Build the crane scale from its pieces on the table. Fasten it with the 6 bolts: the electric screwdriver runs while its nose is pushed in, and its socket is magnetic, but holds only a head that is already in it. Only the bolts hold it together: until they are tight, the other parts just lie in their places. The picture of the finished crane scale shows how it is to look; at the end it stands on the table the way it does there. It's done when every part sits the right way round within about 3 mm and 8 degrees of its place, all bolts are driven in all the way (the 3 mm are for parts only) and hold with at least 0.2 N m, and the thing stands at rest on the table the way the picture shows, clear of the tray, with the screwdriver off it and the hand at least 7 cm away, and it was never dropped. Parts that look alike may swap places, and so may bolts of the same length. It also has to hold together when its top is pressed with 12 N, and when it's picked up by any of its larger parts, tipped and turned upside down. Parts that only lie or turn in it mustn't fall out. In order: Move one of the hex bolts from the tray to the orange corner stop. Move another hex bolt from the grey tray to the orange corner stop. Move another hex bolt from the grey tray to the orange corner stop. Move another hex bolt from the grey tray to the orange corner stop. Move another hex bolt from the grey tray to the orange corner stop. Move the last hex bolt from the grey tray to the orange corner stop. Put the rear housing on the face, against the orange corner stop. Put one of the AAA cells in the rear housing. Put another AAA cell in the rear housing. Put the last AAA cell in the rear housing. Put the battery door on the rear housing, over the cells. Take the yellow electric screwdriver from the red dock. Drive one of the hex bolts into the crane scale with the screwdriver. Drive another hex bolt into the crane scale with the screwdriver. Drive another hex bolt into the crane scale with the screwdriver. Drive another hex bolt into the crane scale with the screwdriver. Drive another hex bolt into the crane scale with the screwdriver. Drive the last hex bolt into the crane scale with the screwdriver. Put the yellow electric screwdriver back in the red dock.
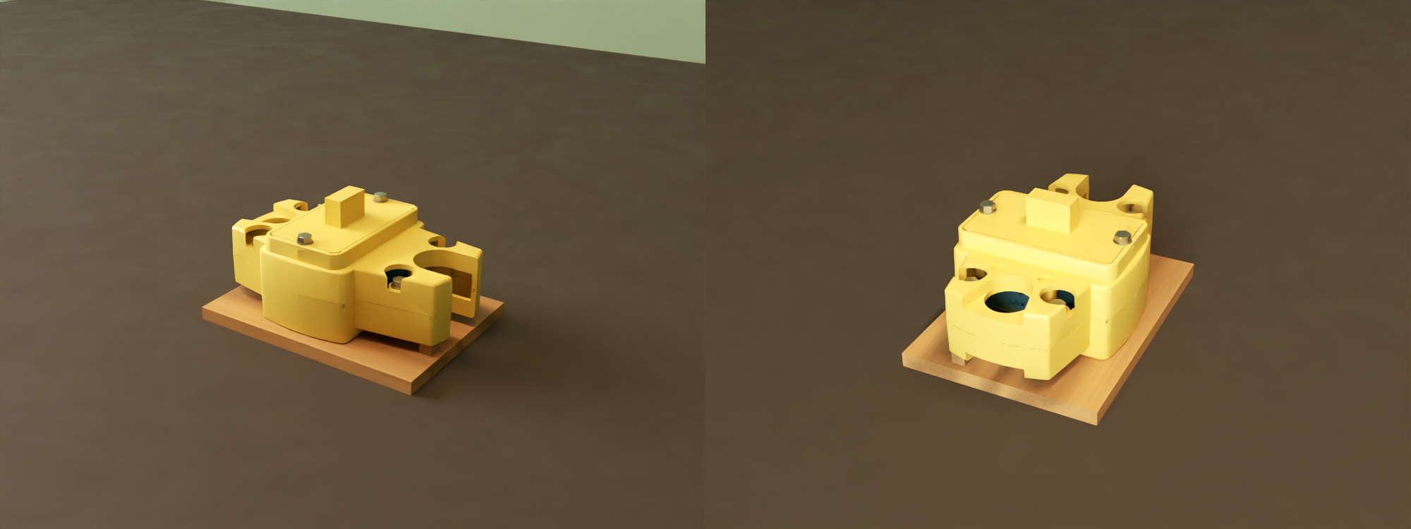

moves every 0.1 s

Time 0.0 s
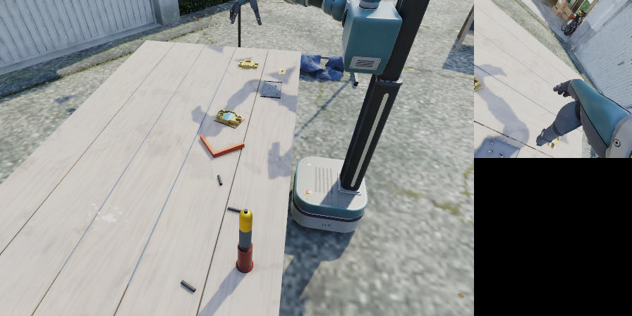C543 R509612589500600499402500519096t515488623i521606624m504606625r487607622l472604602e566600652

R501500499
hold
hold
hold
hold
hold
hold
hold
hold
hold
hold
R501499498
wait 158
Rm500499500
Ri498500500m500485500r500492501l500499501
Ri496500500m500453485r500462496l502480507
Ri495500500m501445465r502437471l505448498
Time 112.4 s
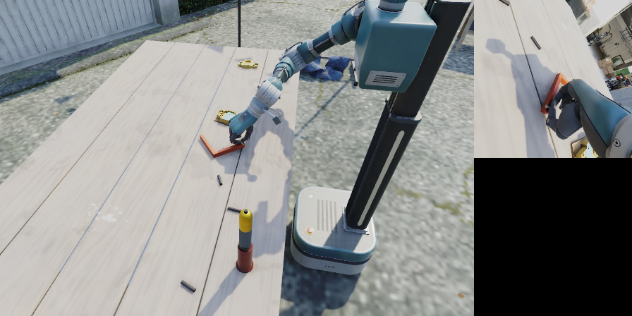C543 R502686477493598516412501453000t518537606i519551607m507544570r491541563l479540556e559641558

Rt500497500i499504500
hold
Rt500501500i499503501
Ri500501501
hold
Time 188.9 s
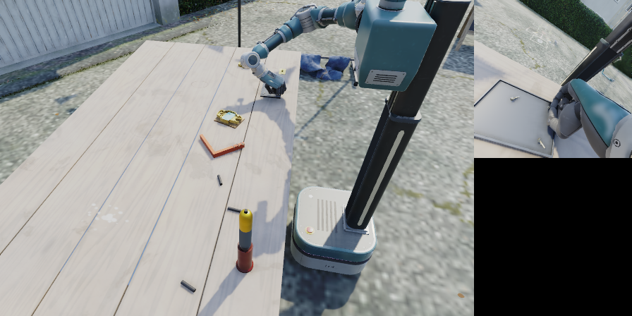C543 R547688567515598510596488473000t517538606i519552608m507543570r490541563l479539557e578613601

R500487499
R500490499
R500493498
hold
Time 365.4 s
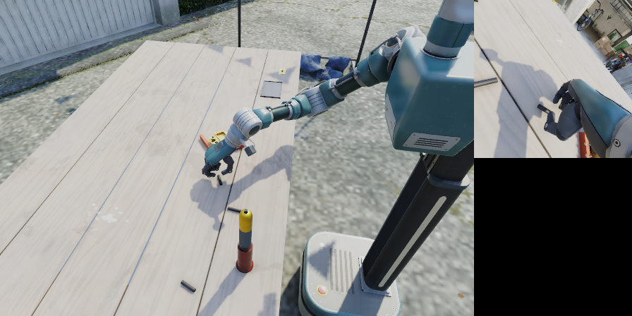C543 R483685432500600500403500475009t518530607i518564608m507543574r490540566l478539559e571649490

R502505497
R502505497501499500500
R502505496
R501505497
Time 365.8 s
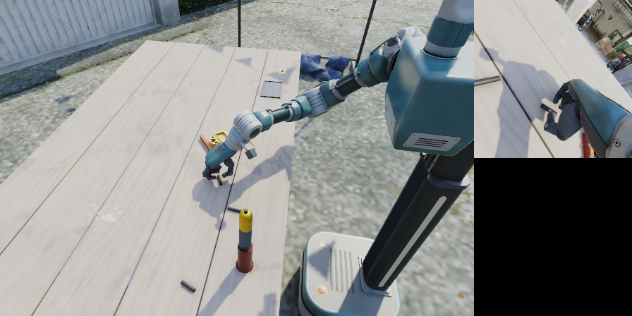C543 R484687432501600501403501474009t518530607i518564608m507543574r490540566l478539559e572649489

R502506497
R501506498
R501505498
R500504499
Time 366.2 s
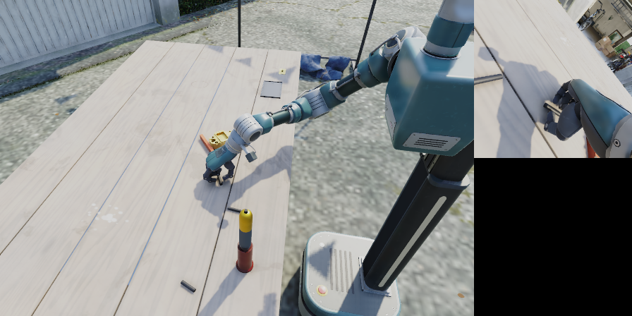C543 R484690431501600501403501474009t518530607i518564608m507543574r490540566l478539559e572650489

R500504499e499499502
R500505499
R500505499
R501505499
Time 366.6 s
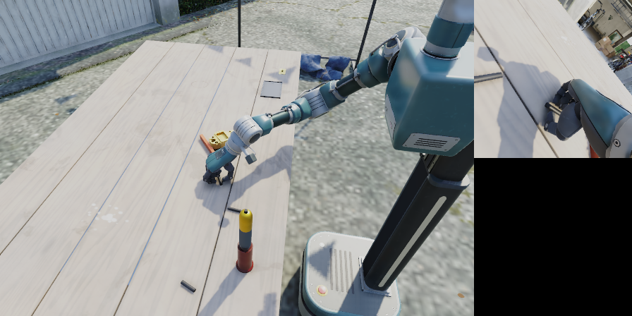C543 R484692431500600501403500475009t518530607i518564608m507543574r490540566l478539559e572650489

R501499499
Ri500501501
Ri500501500
hold
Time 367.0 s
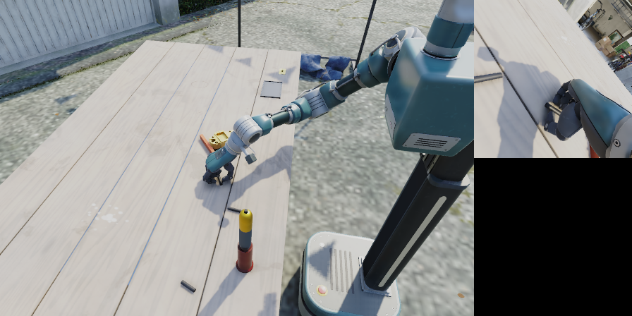C543 R484691431501600501403501474009t518530606i518565608m507543574r490540566l478539559e572650489

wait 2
R501499499
R501497500
R501496500t500505500i500496500
Ri500495500
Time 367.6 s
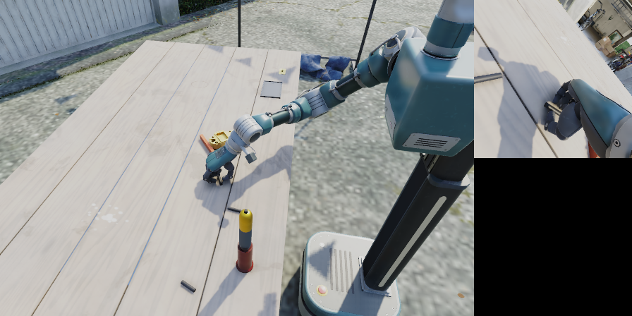C543 R484691431500600501403501474006t518532607i518563608m507543574r490540566l478539559e572650489

R500499499
Ri501495500
Rt500501500i501495500
Rt500501500i501495500
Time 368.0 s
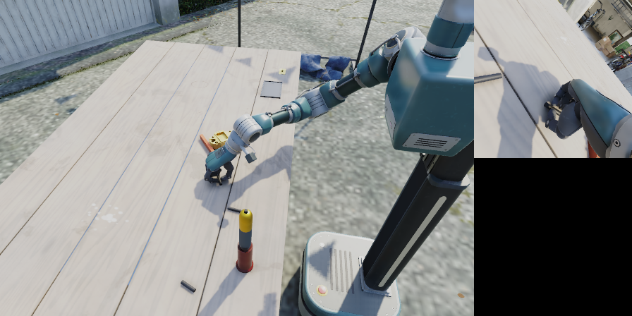C543 R484691431501600501403501474000t518535607i519557608m507543574r490540566l478539559e572650489

Rt500502500i500495500
Rt500499500i499500500
Rt500501498i500498498m500500499r500500499l501501499
Rm500500497r500500497l501501498
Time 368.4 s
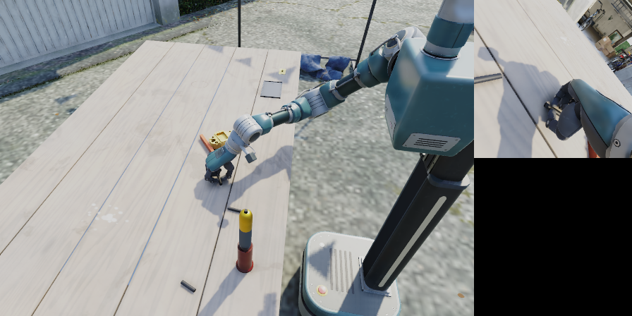C543 R484691431501600501403501474000t517534606i519556608m507543573r490540565l479539559e572650489

Rt500502499i500497499l501500497
Rm500500497r500500497l500500497
Rm500500497
Rr499501498
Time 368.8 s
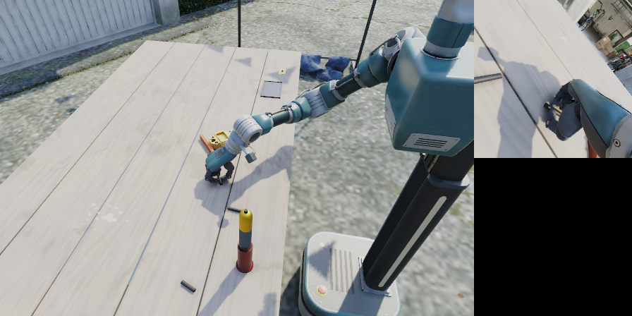C543 R484691431500600501403501474000t517534606i519555608m507543569r490540562l479539556e572650489

Rt500503499l500501499
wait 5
R501498499
R501496500
R500491499
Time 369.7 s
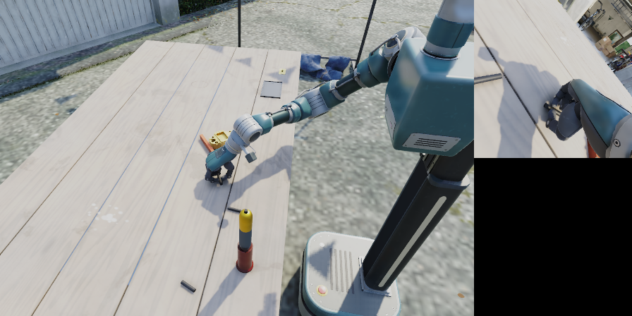C543 R484690431501600501403501474000t517534607i519555608m507543569r490541561l479540555e572650489

R500487499
R500484498
R501484499
R501486500
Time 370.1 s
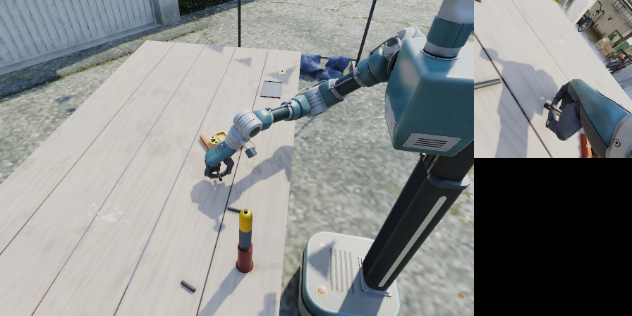C543 R484685431500600501403501474000t517534607i519555608m507543569r490541561l479540555e570648490

R501490499
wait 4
R501499499
hold
hold
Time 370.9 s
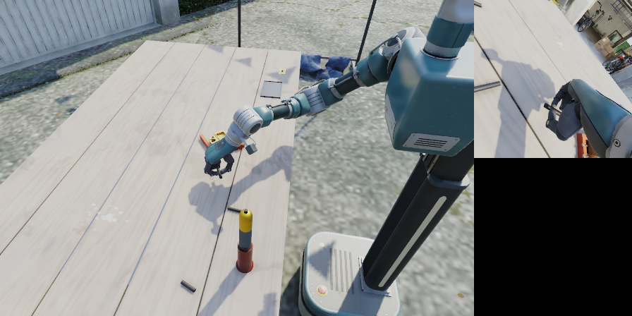C543 R484682431501600501403501474000t517534607i519555608m507543569r490541561l479540555e570648490

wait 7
Rt501503499
hold
hold
hold
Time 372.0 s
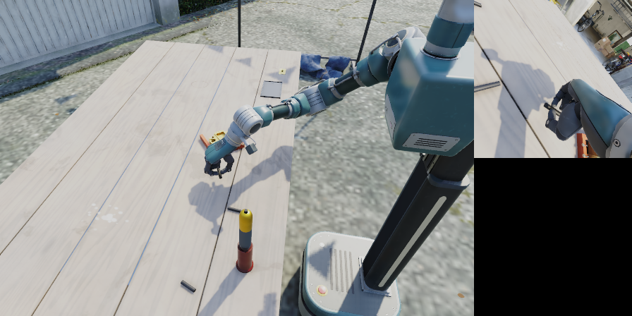C543 R484682431501600501403501474000t518534607i519555608m507543569r490541561l479540555e570648490

hold
R500495503499500501500
R500489508499499501500
R501479517498498501500
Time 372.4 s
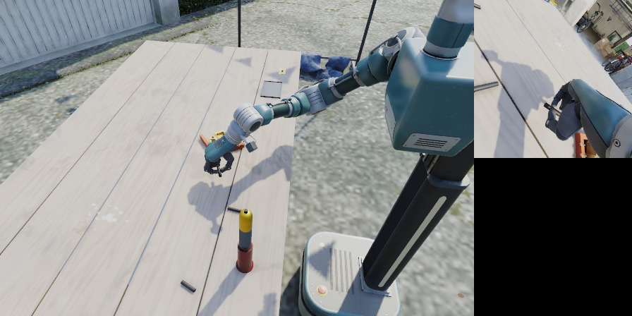C543 R484680433500600500403500474000t518534607i519555608m507543569r490541561l479540555e570647492

R501471524496496500500
R501470535495495501500
R501475544494493501500
R501485552493492501500
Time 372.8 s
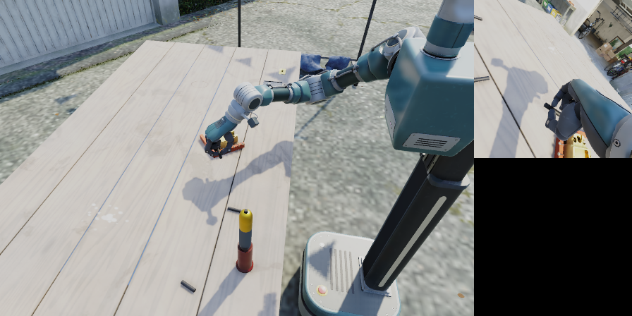C543 R484670446499600494405497468000t518535607i519555608m507543569r490541561l479540555e574642503

R501493557491492501500
R501499557491492502500
R501501554492492502500
R500507543493494501500
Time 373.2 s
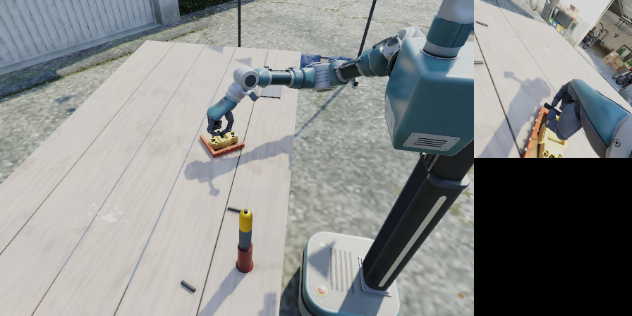C543 R484668468498598482410490458000t518535607i519555608m507543569r490541561l479540555e582637514

R500513530495496501500
R500515516
R500512506499499500500
R500508500500499500500
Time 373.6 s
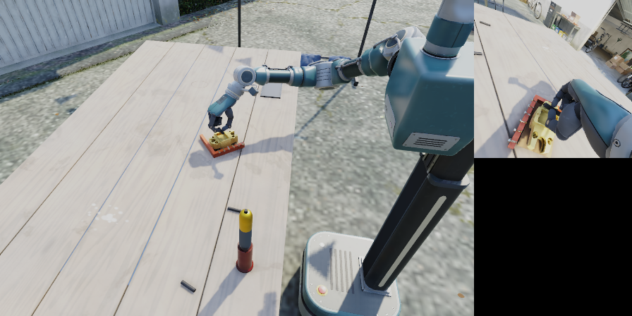C543 R484673477498597477412487455000t518535607i519555608m507543569r490541561l479540555e585638516

hold
Ri501497498
hold
hold
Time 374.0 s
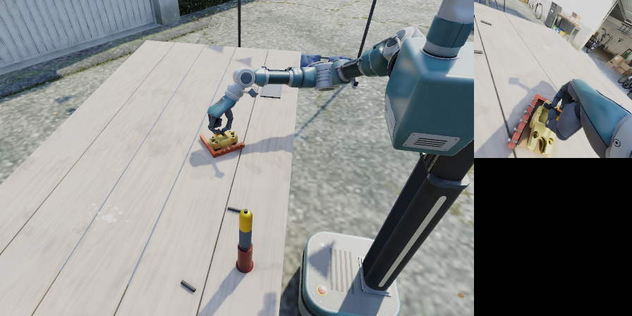C543 R483674477498597477412487454000t518535607i519555608m507543569r490541561l479540555e585638515

hold
hold
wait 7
Ri500498499
hold
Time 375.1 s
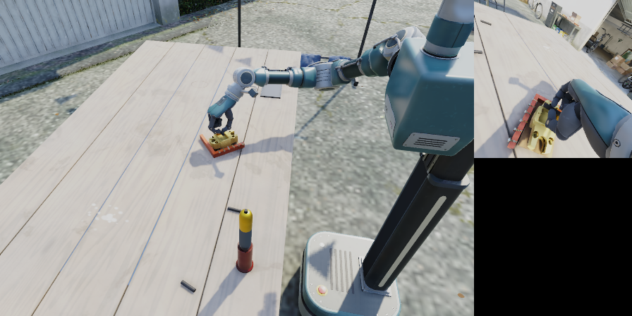C543 R483674477498597477412487454000t518535607i519555608m507543569r490541561l479540555e585638515

hold
hold
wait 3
R500501499
R499504500501500500500
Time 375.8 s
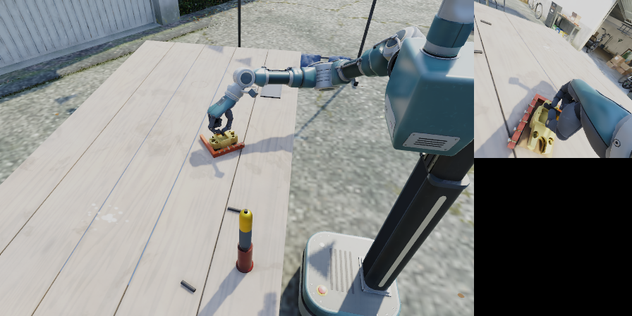C543 R483675477498597477412487454000t518535607i519555608m507543569r490541561l479540555e585638515

R499506500
R499507500502500500500
R500506500
R500504500
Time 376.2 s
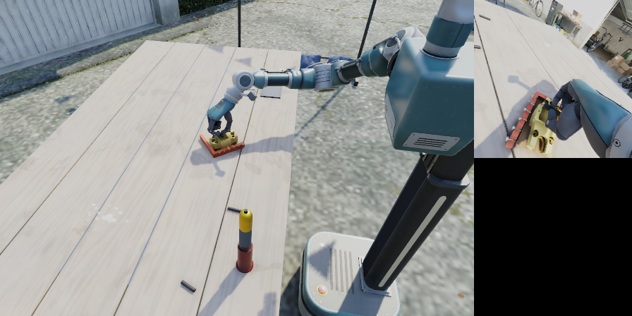C543 R483677477498598479412488454000t518535607i519555608m507543569r490541561l479540555e584638514

hold
hold
Rt500503498
hold
hold
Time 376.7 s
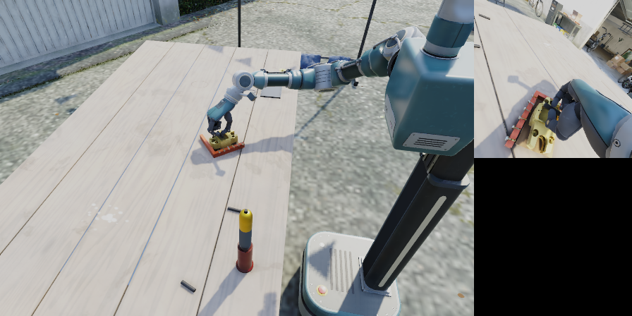C543 R483678477498598479412488454000t518535607i519555608m507543569r490541561l479540555e584639514

hold
hold
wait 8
R501500499
R500502498
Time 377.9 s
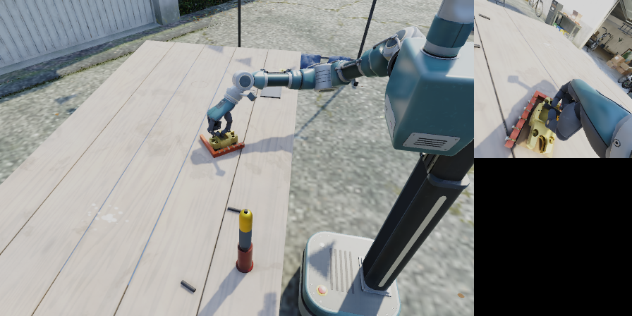C543 R483678477498598479412488454000t518535607i519555608m507543569r490541561l479540555e584639514

R500504498
R500505498
R501505499
R502505499
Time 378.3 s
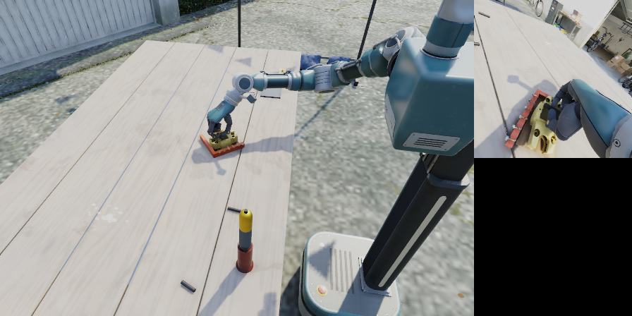C543 R483680477498598479412489454000t518535607i519555608m507543569r490541561l479540555e584639514

R502504499
R501502499
R501499499t500502499
hold
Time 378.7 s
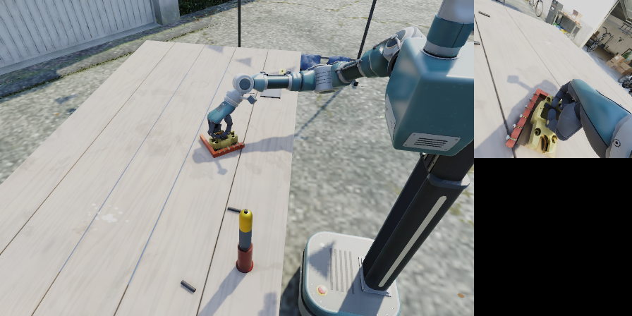C543 R483681477498598479412488454000t518535606i519555608m507543569r490541561l479540555e584640514

hold
hold
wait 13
R500499499
R499499500
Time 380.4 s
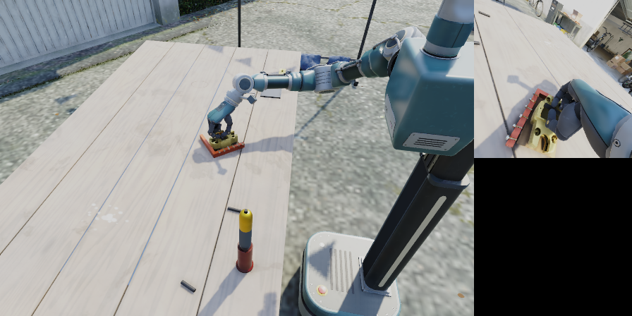C543 R483680477498598479412488454000t518535606i519555608m507543569r490541561l479540555e584640514

hold
hold
Rt500501499i500499499
Rt500501500i500499500
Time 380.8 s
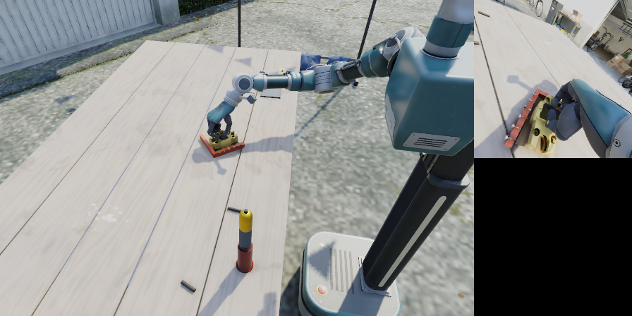C543 R482680477498598479412488454000t518534606i519555608m507543569r490541561l479540555e584640513

Rt500499500i500501500
Rt500498500i500502500
Rt500497500i500503500
Rt500497500i499506500m500500502r500500502l500500502
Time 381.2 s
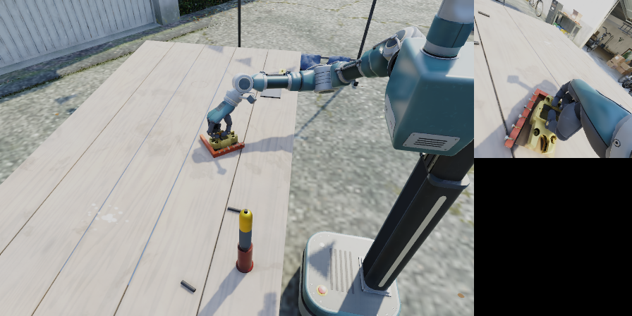C543 R482680477498598479412488454003t518533606i519558608m507543569r490541561l479540555e584639513

Rm500500503
hold
Rr500499501l500499501
hold
R500499499
R500498499
